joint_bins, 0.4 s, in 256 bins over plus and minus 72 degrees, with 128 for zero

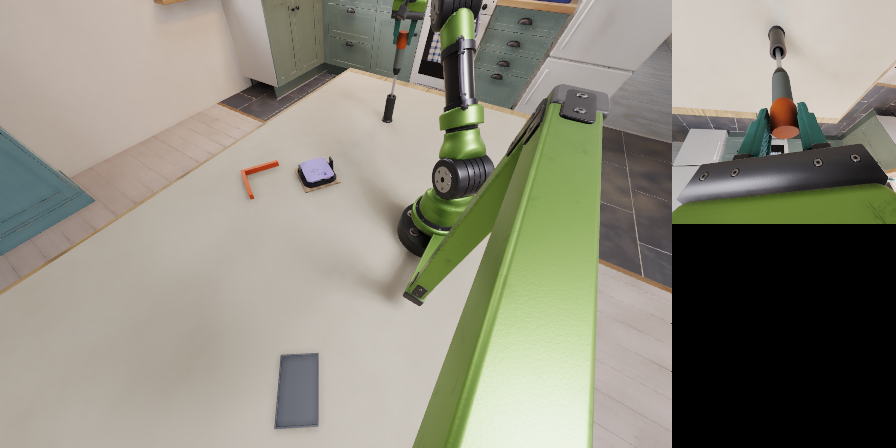R joints 42 38 -19 49 -19 85 -11, 362 -478 1050, 14 -36 -92, 93 37 0, 37. Camera 21 439 1297, 33 -49 -81, -83 -56 0

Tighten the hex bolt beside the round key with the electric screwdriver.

117 116 126 141 123 128 135 72
